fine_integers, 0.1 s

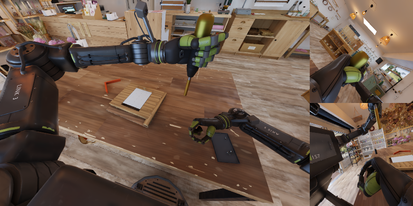R 304 -73 137, -82 37 -43, 19 90 40, 0, tips 18 40 106, 20 53 108, 7 45 63, -10 43 56, -22 42 51. L 358 -44 451, -69 -72 8, -72 68 -16, 0, tips 36 -65 102, 19 -35 72, 6 -34 72, -9 -28 68, -21 -28 67. Base. Head 17 47. Camera 99 23 538, 65 20 -73, 29 -96 0
30380,-7292,13687,392,-20597,-5506,0,1764,4030,10605,2004,5265,10788,669,4466,6285,-1003,4263,5585,-2156,4155,5105,35832,-4427,45080,4851,-14655,7763,0,3650,-6534,10198,1924,-3504,7198,552,-3353,7175,-857,-2830,6758,-2074,-2795,6710,0,0,0,2937,8160

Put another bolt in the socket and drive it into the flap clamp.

31187,-5385,14962,-953,-19480,-6119,58,1853,4403,10459,1987,4954,10584,670,4441,6349,-1015,4289,5548,-2102,4111,5151,35796,-4451,45136,4872,-14730,7747,47,3379,-7107,9816,2066,-4300,5495,475,-4453,5475,-1039,-4313,5227,-2173,-3895,4719,8,-11,-1,2924,8161
